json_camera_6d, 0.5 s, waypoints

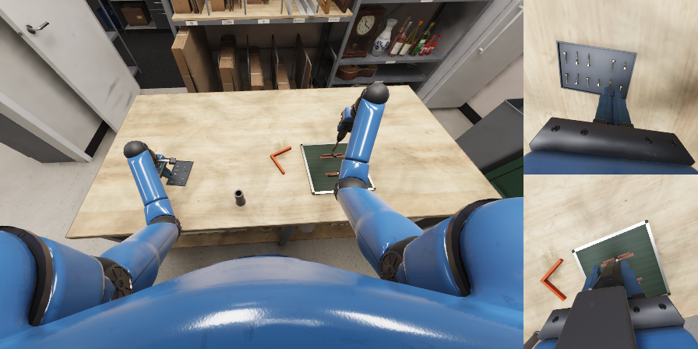R 371 -208 780, 4 20 98, 99 10 -6, 37. L -451 3 845, 4 40 91, -13 91 -39, 5. Base. Camera 773, 0 -52 -86
{"right": {"position": [0.371, -0.208, 0.780], "rotation": [0.107, -0.975, 0.195, 0.994, 0.097, -0.059], "gripper": 0.037}, "left": {"position": [-0.451, 0.003, 0.845], "rotation": [0.990, 0.107, -0.091, -0.134, 0.910, -0.393], "gripper": 0.005}, "base": [0.000, 0.000, 0.000]}

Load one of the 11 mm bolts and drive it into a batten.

{"right": {"position": [0.441, -0.198, 0.794], "rotation": [0.107, -0.975, 0.193, 0.993, 0.097, -0.062], "gripper": 0.027}, "left": {"position": [-0.477, 0.012, 0.839], "rotation": [0.990, 0.125, -0.062, -0.139, 0.847, -0.513], "gripper": 0.008}, "base": [0.000, 0.000, 0.000]}
